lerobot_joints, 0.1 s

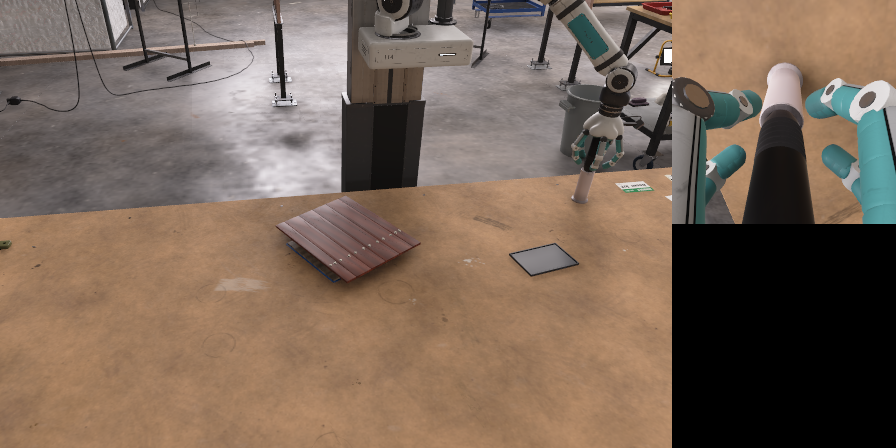R joints -52 65 68 1 49 112, 453 516 140, -4 -3 -100, 50 -87 0, 61, tips 0 -39 146, 36 -12 146, 23 31 146, -22 31 146, -37 -12 146. Torso joints 822. Base. Camera 1742 -428 864, -82 11 -56, 14 99 0
{"j1.pos": -52.4, "j2.pos": 65.2, "j3.pos": 68.0, "j4.pos": 0.6, "j5.pos": 49.3, "j6.pos": 112.0, "grip.pos": 38, "thumb_x.pos": 0.0, "thumb_y.pos": -38.5, "thumb_z.pos": 146.4, "index_x.pos": 36.2, "index_y.pos": -11.7, "index_z.pos": 146.2, "middle_x.pos": 22.9, "middle_y.pos": 30.9, "middle_z.pos": 146.3, "ring_x.pos": -22.5, "ring_y.pos": 30.9, "ring_z.pos": 146.0, "little_x.pos": -36.8, "little_y.pos": -12.1, "little_z.pos": 146.3, "t1.pos": 822.1, "forward.pos": 0.0, "left.pos": 0.0, "turn_left.pos": 0.0}

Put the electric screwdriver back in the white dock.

{"j1.pos": -52.4, "j2.pos": 64.9, "j3.pos": 68.2, "j4.pos": 0.7, "j5.pos": 49.5, "j6.pos": 111.9, "grip.pos": 41, "thumb_x.pos": 0.0, "thumb_y.pos": -40.5, "thumb_z.pos": 146.3, "index_x.pos": 39.1, "index_y.pos": -12.7, "index_z.pos": 146.1, "middle_x.pos": 23.8, "middle_y.pos": 32.8, "middle_z.pos": 146.3, "ring_x.pos": -24.5, "ring_y.pos": 32.9, "ring_z.pos": 146.0, "little_x.pos": -38.7, "little_y.pos": -13.1, "little_z.pos": 146.2, "t1.pos": 822.0, "forward.pos": 0.0, "left.pos": 0.0, "turn_left.pos": 0.0}
